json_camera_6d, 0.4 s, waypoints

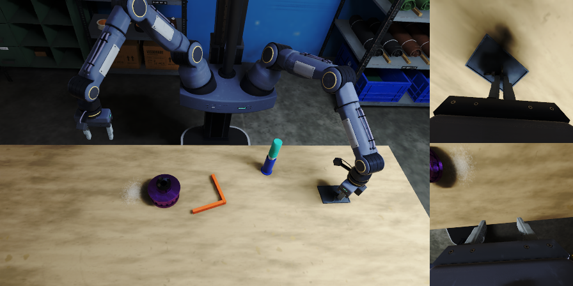R -425 -27 1060, -9 63 77, -99 -1 -10, 68. L 505 210 1139, -7 63 77, 77 -46 44, 7. Base. Camera 987, 8 -63 -77
{"right": {"position": [-0.425, -0.027, 1.060], "rotation": [0.053, 0.774, -0.632, -0.995, -0.013, -0.100], "gripper": 0.068}, "left": {"position": [0.505, 0.210, 1.139], "rotation": [-0.633, -0.628, 0.453, 0.771, -0.456, 0.444], "gripper": 0.007}, "base": [0.000, 0.000, 0.000]}

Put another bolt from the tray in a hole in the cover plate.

{"right": {"position": [-0.425, -0.027, 1.060], "rotation": [0.053, 0.773, -0.632, -0.995, -0.013, -0.099], "gripper": 0.068}, "left": {"position": [0.499, 0.183, 1.103], "rotation": [-0.679, -0.608, 0.412, 0.727, -0.481, 0.490], "gripper": 0.000}, "base": [0.000, 0.000, 0.000]}
